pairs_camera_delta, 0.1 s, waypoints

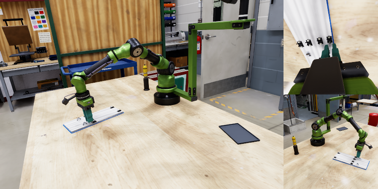R -275 128 1017, 13 91 38, 65 21 -73, 13. Camera 473, -8 -94 -33

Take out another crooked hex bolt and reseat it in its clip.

position x=-1 y=-7 z=-2 rotation rx=-0.1 ry=+0.0 rz=+0.0
